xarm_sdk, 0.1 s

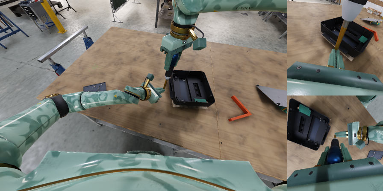R 492 -97 255, -1 0 -100, -62 79 1, 35. L 483 -86 84, 50 -72 -48, -82 -57 0, 1. Base. Head 3 58. Camera 164 3 529, 53 2 -85, 5 -100 0
right.set_servo_cartesian([492.3, -96.7, 254.7, 179.5, -0.4, -142.0])
right.set_gripper_position(268)
left.set_servo_cartesian([482.7, -86.4, 84.2, -179.9, -61.3, -55.3])
left.set_gripper_position(11)
base.move(0.0, 0.0, 0.0)
head.move(2.6, 57.9)

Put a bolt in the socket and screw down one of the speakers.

right.set_servo_cartesian([492.9, -96.7, 256.2, 179.6, -0.2, -142.0])
right.set_gripper_position(195)
left.set_servo_cartesian([482.4, -86.4, 84.2, -179.9, -61.3, -55.4])
left.set_gripper_position(0)
base.move(0.0, 0.2, 0.0)
